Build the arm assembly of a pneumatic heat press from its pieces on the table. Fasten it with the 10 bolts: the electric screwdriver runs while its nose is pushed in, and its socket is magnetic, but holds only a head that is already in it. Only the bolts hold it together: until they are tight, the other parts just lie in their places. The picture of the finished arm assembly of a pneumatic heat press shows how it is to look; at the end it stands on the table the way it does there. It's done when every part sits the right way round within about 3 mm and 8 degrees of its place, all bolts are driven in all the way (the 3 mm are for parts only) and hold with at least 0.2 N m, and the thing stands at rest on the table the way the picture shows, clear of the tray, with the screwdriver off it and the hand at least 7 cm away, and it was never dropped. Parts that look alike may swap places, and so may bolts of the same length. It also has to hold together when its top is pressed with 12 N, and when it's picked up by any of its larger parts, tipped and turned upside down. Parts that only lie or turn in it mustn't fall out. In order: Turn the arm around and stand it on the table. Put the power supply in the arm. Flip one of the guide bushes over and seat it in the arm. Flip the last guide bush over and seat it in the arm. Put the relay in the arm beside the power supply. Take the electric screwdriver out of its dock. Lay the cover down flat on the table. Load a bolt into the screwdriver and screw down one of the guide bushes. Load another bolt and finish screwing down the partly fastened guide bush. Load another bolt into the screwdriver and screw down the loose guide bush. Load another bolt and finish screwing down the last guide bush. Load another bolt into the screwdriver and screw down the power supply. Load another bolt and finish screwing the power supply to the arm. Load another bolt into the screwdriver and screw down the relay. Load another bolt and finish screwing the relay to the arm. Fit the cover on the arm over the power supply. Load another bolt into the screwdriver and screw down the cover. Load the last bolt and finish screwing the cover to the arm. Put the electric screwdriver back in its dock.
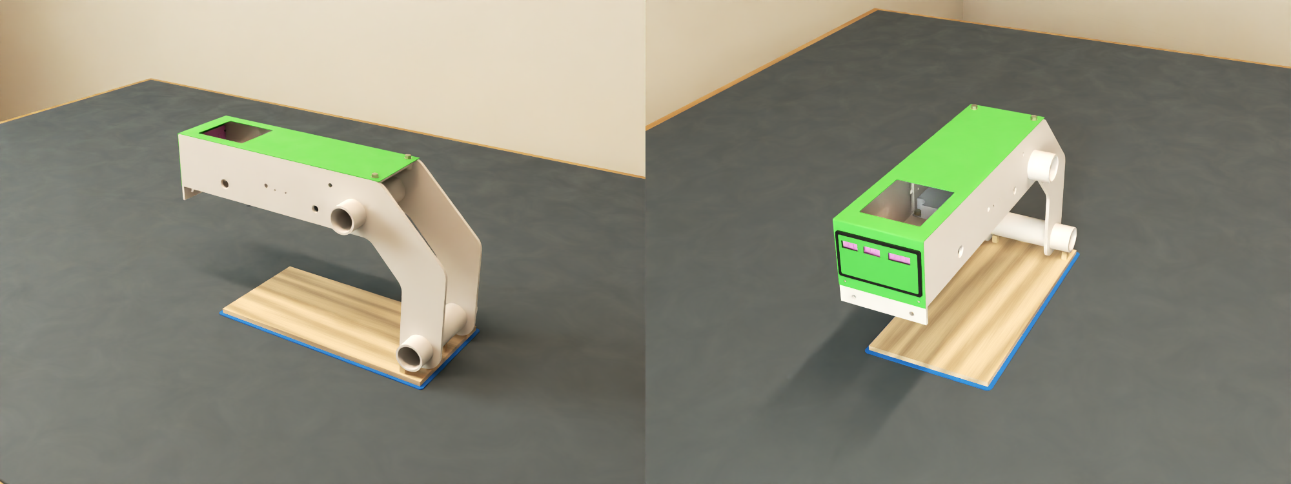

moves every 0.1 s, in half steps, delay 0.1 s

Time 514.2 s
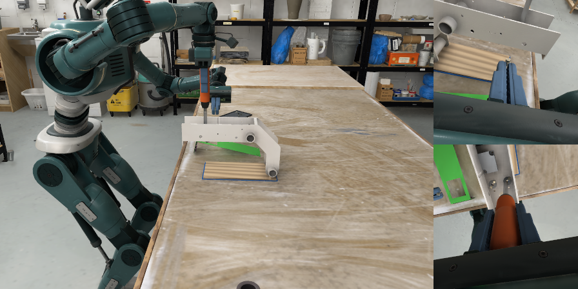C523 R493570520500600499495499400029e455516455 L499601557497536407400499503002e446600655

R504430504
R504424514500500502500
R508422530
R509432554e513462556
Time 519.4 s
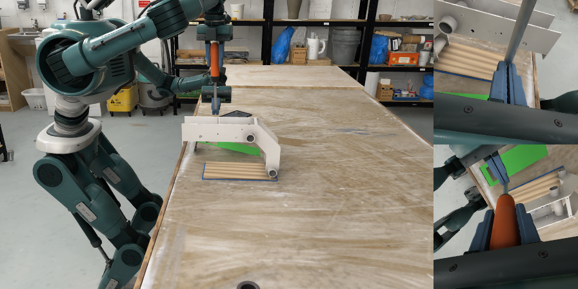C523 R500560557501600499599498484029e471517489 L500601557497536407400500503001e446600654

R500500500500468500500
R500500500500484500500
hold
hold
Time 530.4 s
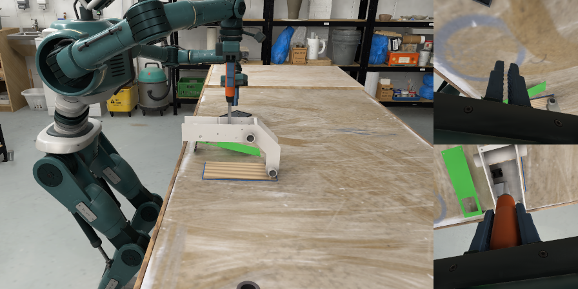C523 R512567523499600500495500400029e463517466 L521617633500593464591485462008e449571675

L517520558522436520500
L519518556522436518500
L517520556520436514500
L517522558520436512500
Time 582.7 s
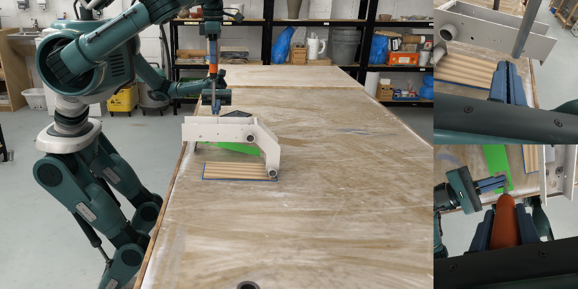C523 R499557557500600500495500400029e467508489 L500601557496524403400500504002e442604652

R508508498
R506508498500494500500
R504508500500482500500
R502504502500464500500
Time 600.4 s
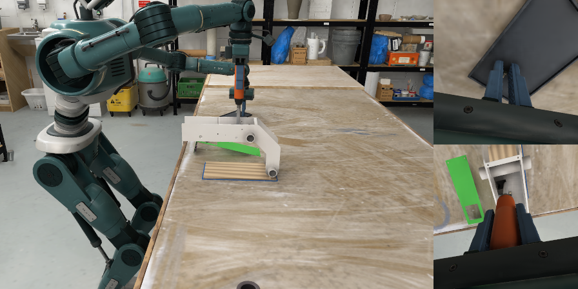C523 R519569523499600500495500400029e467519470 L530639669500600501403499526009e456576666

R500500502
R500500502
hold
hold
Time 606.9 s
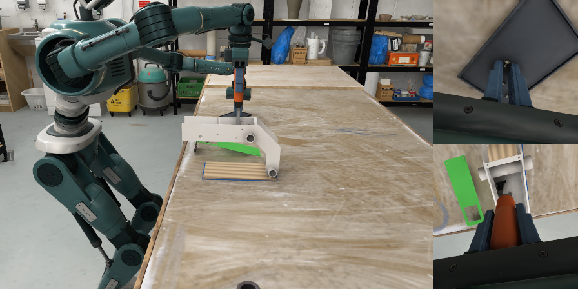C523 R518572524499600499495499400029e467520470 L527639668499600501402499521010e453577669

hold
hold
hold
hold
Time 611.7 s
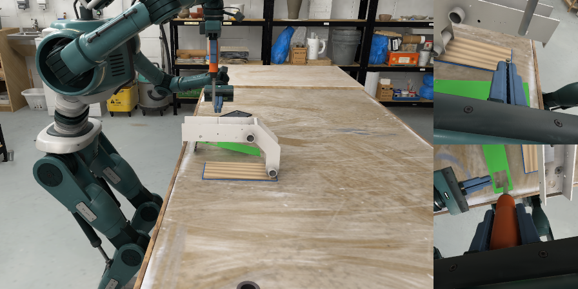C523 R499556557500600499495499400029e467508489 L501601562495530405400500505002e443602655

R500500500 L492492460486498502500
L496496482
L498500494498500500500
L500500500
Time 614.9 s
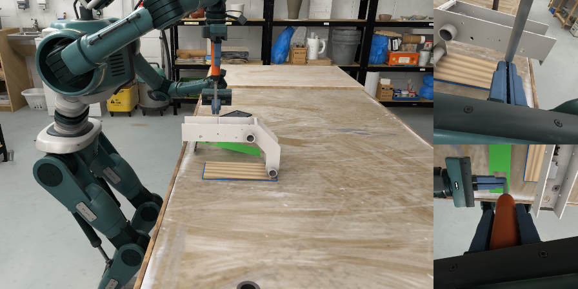C523 R501559557500600499534499406029e469512489 L500600557496524403400499504002e442604652

R502498498500438500500
R502498498500436500500
R500498500500436500500
R500500500500436500500
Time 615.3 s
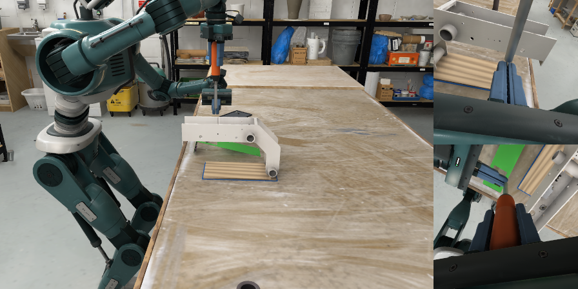C523 R501559557500600500573500431029e470515489 L500600557496524403400499504001e442604652

R500500502500438500500
R500500502500436500500e502506502
R498498500500436498500
R498498500500440500500
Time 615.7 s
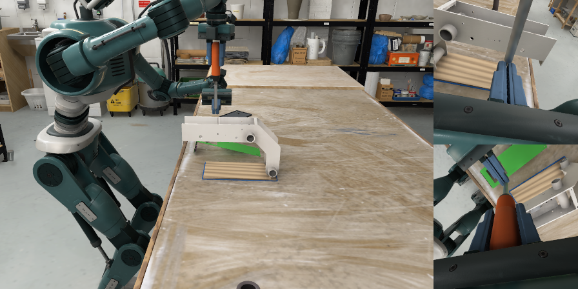C523 R501559557500600499596500471029e471517489 L500600557496524403400499504001e442604652

R500500500500452500500
R502500500500464500500
R500500500500482500500
R500500500500494500500
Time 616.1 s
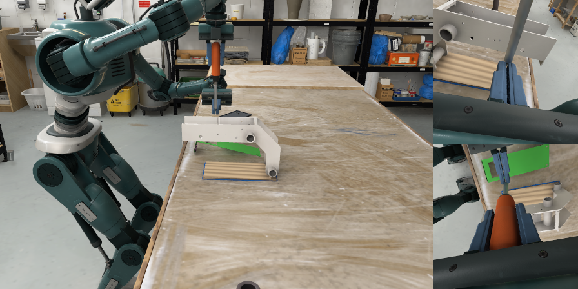C523 R501559557500600499600500503029e472518489 L500600557496524403400499504001e442604652

hold
hold
hold
hold
R500498500
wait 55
L500500500500500500515
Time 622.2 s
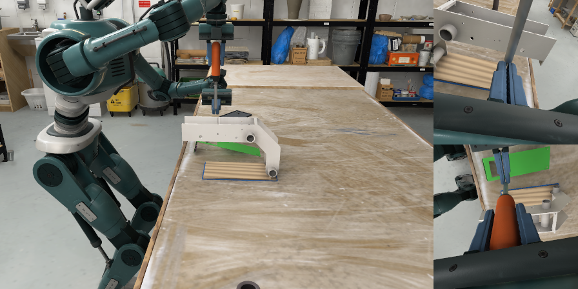C523 R501559557500600499600500504029e472518490 L500600557496524403400499504002e442604652

L500500500500500500507
hold
R500494500
R500486498500502500500
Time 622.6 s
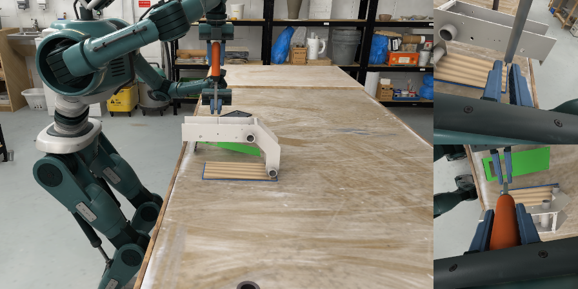C523 R501559557500600499600500504029e472518490 L500600557496524403400499504007e442604652

R502474496500512500500 L500500504
R504464492500524500500 L500502508
R508458482500540500500 L500506518502502498500
R514456468500554500500 L500508526506504494540
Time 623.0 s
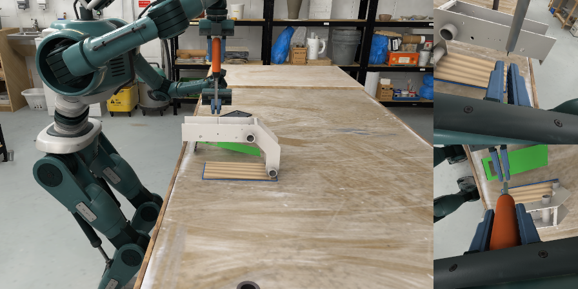C523 R502553556500600499600500492029e470515489 L500601558496524403400499504007e442604653

R522462456500562500500 L504512530514508486540
R529470450500566500500 L508516528520514478540
R533478446500570500500 L512518518530522468540
R533484444500570498500 L516518508536528462540
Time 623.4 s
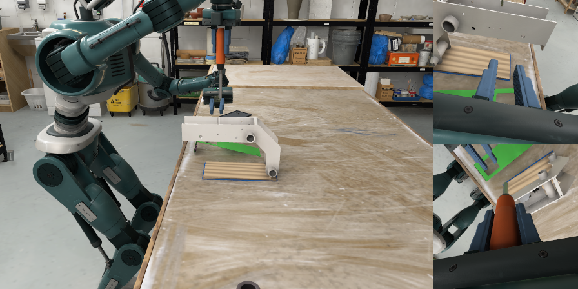C523 R507546547499600500585500448029e468512485 L501604564492536407401510513032e446600655

R531490442500570500500 L518518500538532460540
R529494442500568500500e486490474 L516518494538536460540
R529502444500568500500 L516516494538540462535
R529510446500568500500 L514514494538542466500
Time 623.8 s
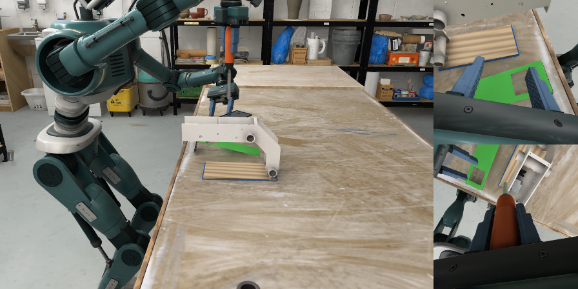C523 R513545534500600500549500413029e465510479 L505607564485563424414531542068e458591651

R527524452500564500500 L516514494538546468500
R520536464500558500500 L516516494536548472500
R514548482500544500500 L514516494536550476500
R508558496500530500500 L514514496536552478500
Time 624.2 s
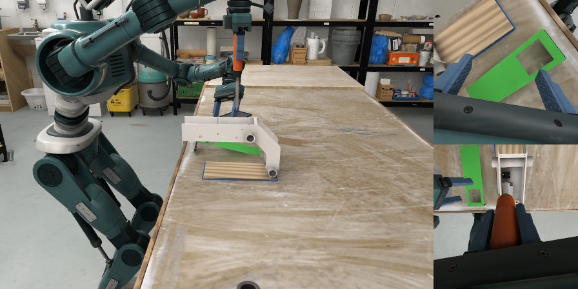C523 R518551525500600501506501400029e465513474 L509611563479584450442531575090e470582640

R504562508500516500500 L512514496534554482500
R502556512 L510516498534554486500
R500540512 L508516498532550490500
R498526510 L508514498528546492500e523458450
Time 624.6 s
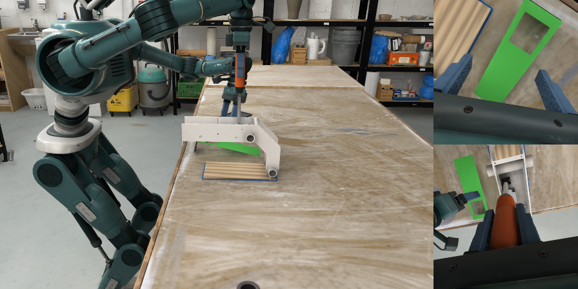C523 R519563527500600501495501400029e467518473 L512614563477596482479513597090e477573628

R498510504 L504512500520536496500
R498502502 L502508502514522498500e510474478
L502506502508512498500
hold
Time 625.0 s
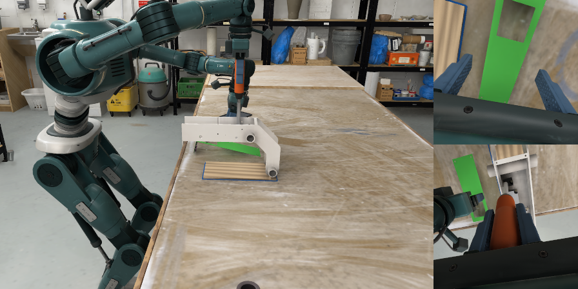C523 R519566527500600501495501400029e467518473 L513616563477597501502499600090e480568622

hold
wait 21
R500500500
R500504502
R500508504
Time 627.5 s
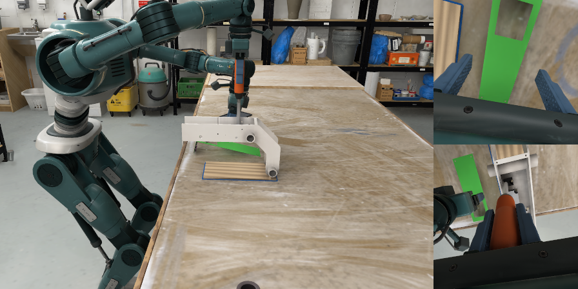C523 R519566527500600501496501400029e467519473 L513616563478597502503499600090e480568622

R498510504
R498508502
R500506500
R500504500
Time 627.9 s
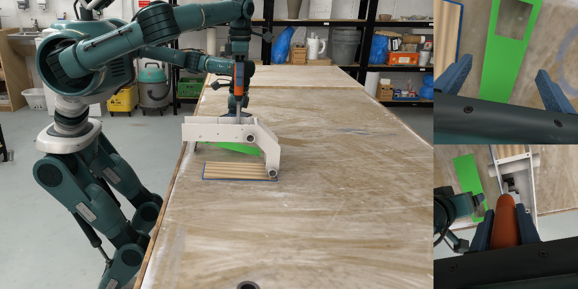C523 R519568528500600501496501400029e468519473 L513616563478597502503499600090e480568622

R502504500
hold
R500500500
R498500502
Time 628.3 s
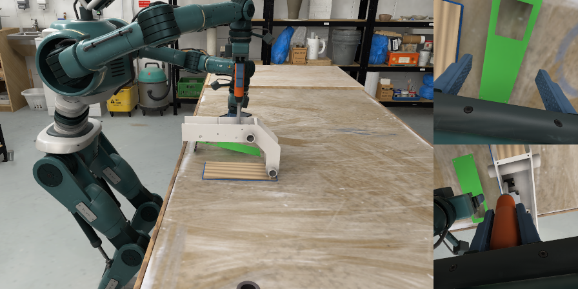C523 R519569528500600501496501400029e468520473 L513616563478597502503499600090e480568622

hold
R498500500
R498500498
hold
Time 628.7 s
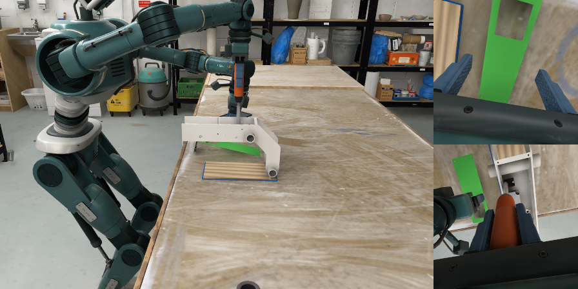C523 R518569528500600501496501400029e468520473 L513616563478597502503499600090e480568622

R502498498
R502498498
R502500500
hold
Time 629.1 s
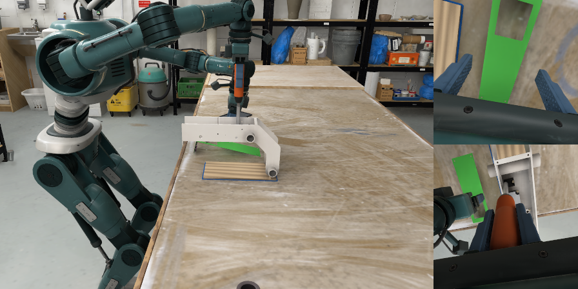C523 R519569528499600501496501400029e468520472 L513616563478597501503499600090e480568622

R500500500
R500500500
hold
hold
R500498500
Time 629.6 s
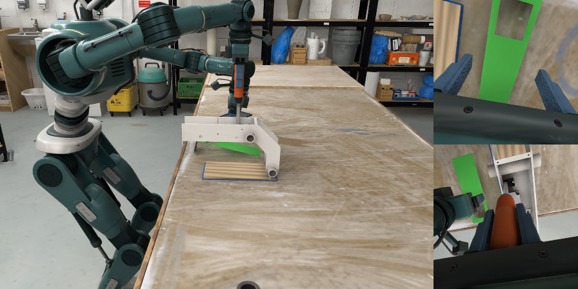C523 R519570528499600501496501400029e468520473 L513616563478597502503499600090e480568622

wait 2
R500500500
R500502500
R500506500
R500508500
R500510500
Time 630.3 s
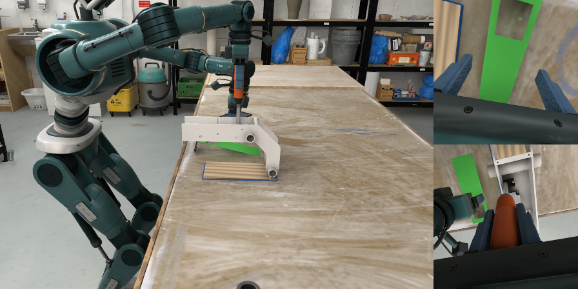C523 R519570528500600501496501400029e468520473 L513616563478597501503499600090e480568622

hold
R500510500
R502510500
hold
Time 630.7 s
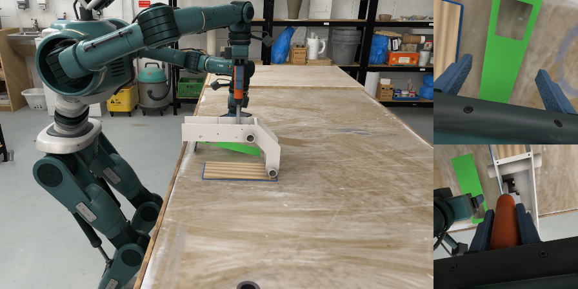C523 R519571528500600501496501400029e468520473 L513616563478597502503499600090e480568622

R502512498 L500500500
hold
hold
R502512500
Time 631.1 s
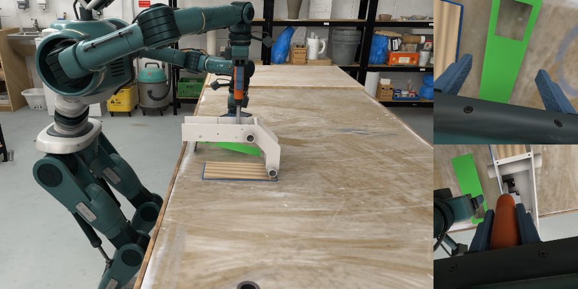C523 R519571528500600501496501400029e468521472 L513616563478597501503499600090e480568622

hold
hold
R500512498
hold
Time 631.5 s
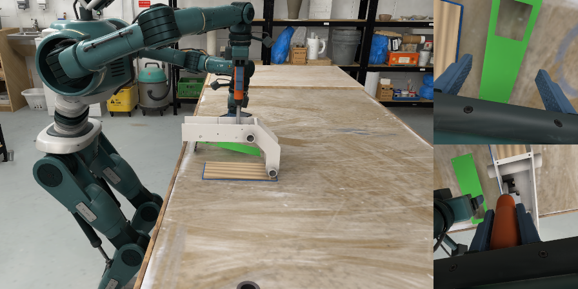C523 R519571528500600501496501400029e468521472 L513616563478597501503499600090e480568622

R500514498
hold
hold
R502514500
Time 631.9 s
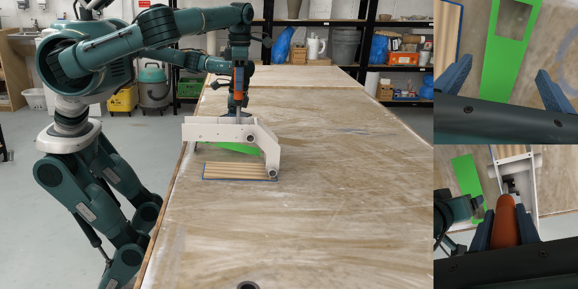C523 R518572528500600501496501400029e468521472 L513616563478597501503499600090e480568622

hold
hold
hold
hold
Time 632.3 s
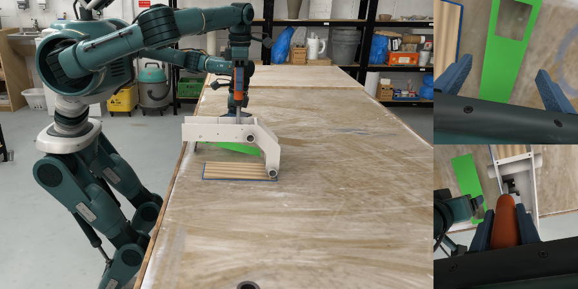C523 R519572528500600501496501400029e468521472 L513616563478597501503499600090e480568622

hold
hold
hold
hold
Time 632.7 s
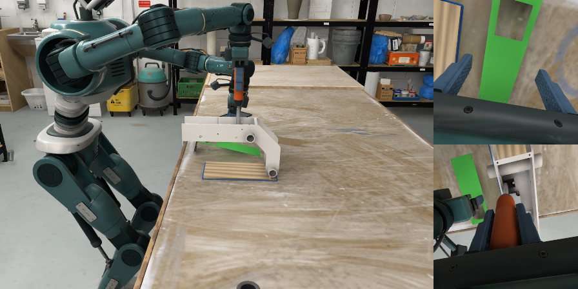C523 R519572528500600501496501400029e468521472 L513616563478597501503499600090e480568622

hold
hold
hold
hold
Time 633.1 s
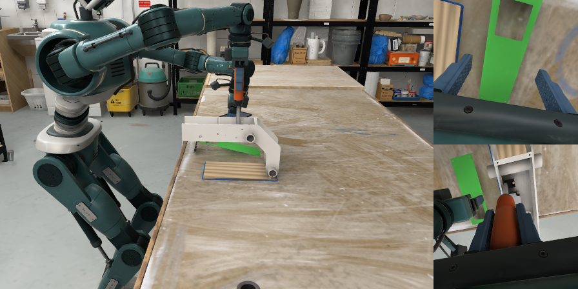C523 R519572528500600501496501400029e468521472 L513616563478597501503499600090e480568622

hold
hold
hold
hold
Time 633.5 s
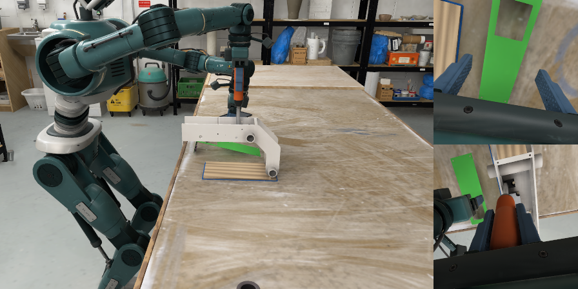C523 R519572528500600501496501400029e468521472 L513616563478597501503499600090e480568622

hold
hold
hold
hold
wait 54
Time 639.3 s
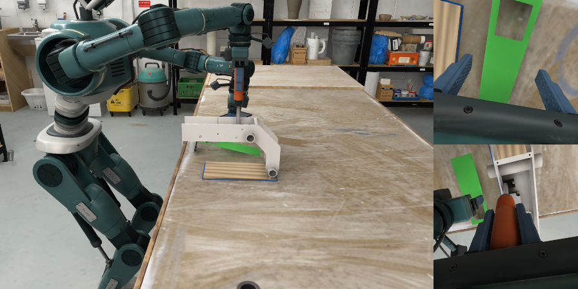C523 R519572528500600501496501400029e468521472 L513616563478597501503499600090e480568622

hold
hold
hold
hold
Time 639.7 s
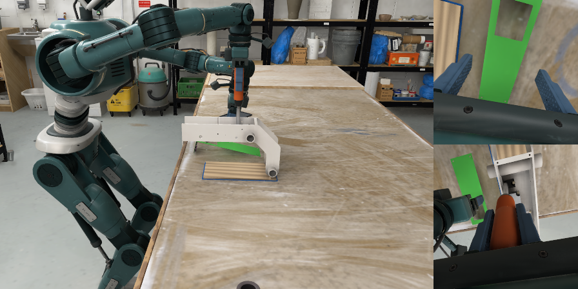C523 R519572528500600501496501400029e468521472 L513616563478597501503499600090e480568622

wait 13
L500502500
R500504500 L500506500
R500494498 L500514500
R500482498 L498520500498500500500
R500466494 L494526500
R500444490e490472504 L490532500
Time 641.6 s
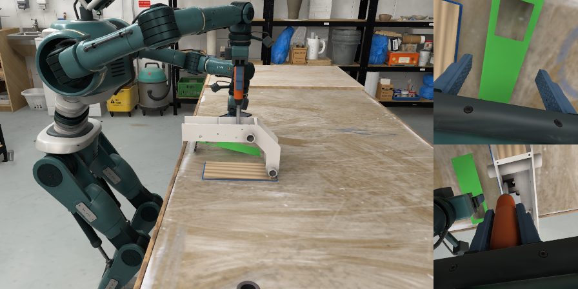C523 R519570528499600501496501400029e468520472 L512619563478597501503500600090e479570623

R498436482 L488542500
R500432470500500502500 L490546500
R500432454 L490546500
R499438438 L490536500
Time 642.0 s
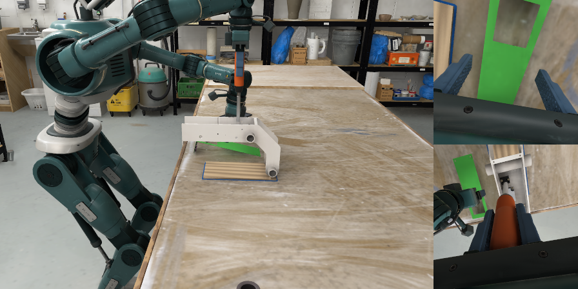C523 R519556523499600501495501400029e465514471 L510628563478597501503500600090e478574623

R497450428 L492528500
R497462428 L496518500
R495476440 L498510500500500500460
R496484458 L500504500500500500460
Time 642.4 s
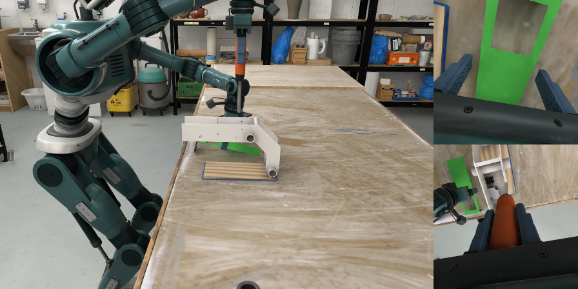C523 R518547509499600501495501400029e460512464 L509633563478597501503500600089e477576623

R498490476 L500500500500500500460
L500500500500500500460
L500500500498500500490
L500500500498500500490
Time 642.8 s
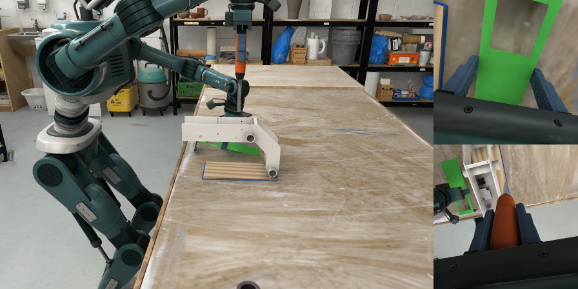C523 R518545504499600501495501400029e459512463 L509633563478597501503500600073e477576623

L500500500500500500490
hold
hold
hold
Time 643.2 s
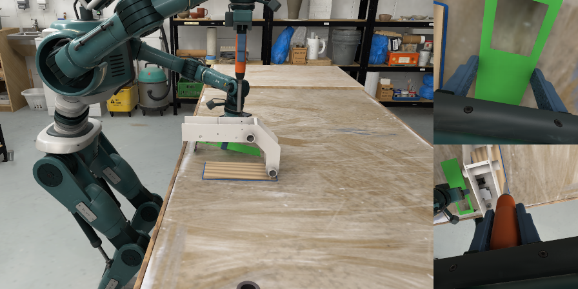C523 R518545504499600501495501400029e459512463 L509633563478597501503500600073e477576623

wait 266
R500502494 L500496500
R500506484 L500488500
R498516464 L500474500
R497526444 L498460498
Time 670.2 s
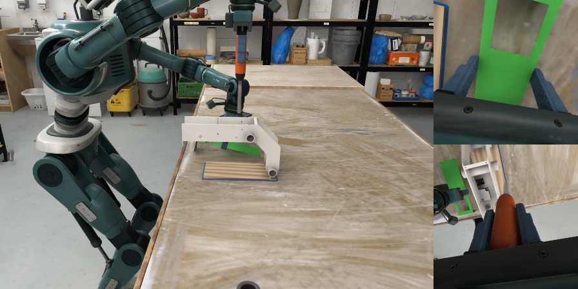C523 R518547502499600501495501400029e458514460 L509632563478597500503500600073e477575624

R497536426 L500442496500500498500
R497538416e471520452 L500426496500500496500
R497542408 L498410494500500496500e514450508
R495542404 L494402490500500494500e516434506
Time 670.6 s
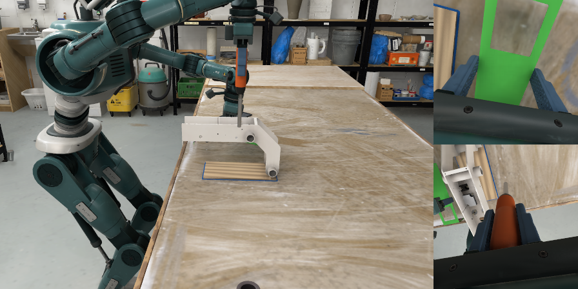C523 R517554486499600501495501400029e452519450 L509618562480598500503500600073e479568625

R497542414 L490400484500502492500e516422502
R497538426 L488400478500502492500e512414498
R499528444 L484404472500500492500e508420488
R498516462e488510486 L478408462498500492500e504420480
